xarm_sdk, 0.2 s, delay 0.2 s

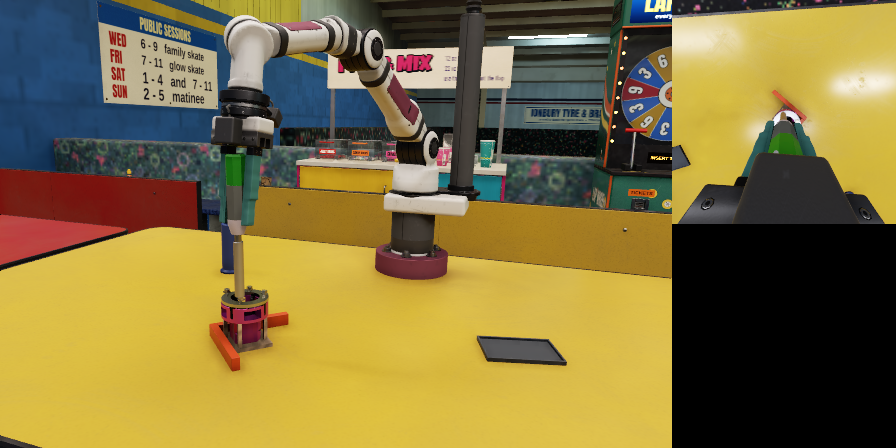R 529 -162 207, 14 -2 -99, -16 -99 0, 28. Camera 1145 196 340, -93 -31 -20, -32 95 2
arm.set_servo_cartesian([529.4, -161.7, 206.8, -179.7, -8.0, -9.0])
arm.set_gripper_position(294)

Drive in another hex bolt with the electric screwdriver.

arm.set_servo_cartesian([529.7, -161.7, 202.4, -180.3, -8.2, -9.0])
arm.set_gripper_position(3)
